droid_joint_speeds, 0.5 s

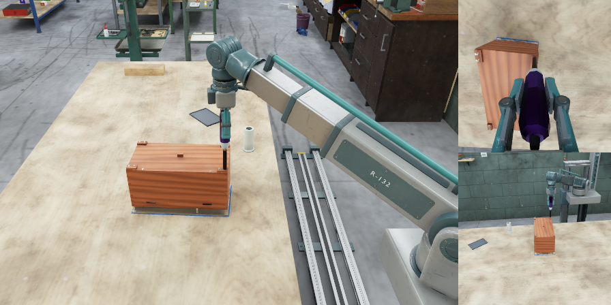R joints 41 108 105 105 -1 -109 -45, 528 -413 317, -1 -1 -100, -7 100 -1, 29. Torso joints 605. Base. Camera 537 599 899, -2 -84 -55, -100 2 0

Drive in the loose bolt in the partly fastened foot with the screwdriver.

[0.02, 0.06, 0.012, 0.012, 0.00, -0.05, -0.02, 1.00, 0.000, 0.000, 0.000, 0.000]
